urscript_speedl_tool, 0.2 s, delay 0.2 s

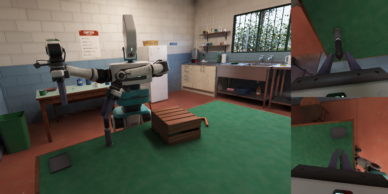R -431 228 813, 0 100 0, -32 0 95, 14. L -267 354 920, -42 87 -28, 55 0 -84, 52. Base. Camera 555, -1 26 96, 100 5 0

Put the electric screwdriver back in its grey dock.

speedl(in_tool([0.000, 0.000, 0.000, 0.00, 0.00, 0.00]), a=5) # right
rq_move(227) # right
speedl(in_tool([-0.057, 0.001, -0.101, 0.00, 0.00, 0.00]), a=5) # left
rq_move(151) # left
set_base([0.000, 0.000, 0.00])
